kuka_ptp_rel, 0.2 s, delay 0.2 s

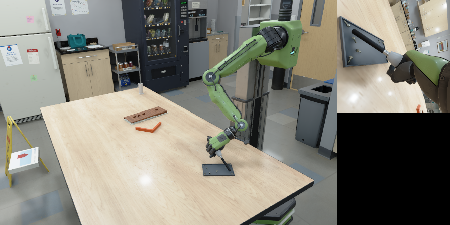R joints -47 44 98 -90 105, 23 -528 35, -52 -12 -84, -1 -99 15, 0, tips 35 64 102, 20 38 68, 5 37 68, -9 33 62. Torso joints 799. Base. Camera 812 -1390 778, -73 56 -40, 62 78 -4

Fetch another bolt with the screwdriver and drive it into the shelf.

PTP_REL {A1 0.34, A2 -0.13, A3 -0.24, A4 0.24, A5 -0.12}
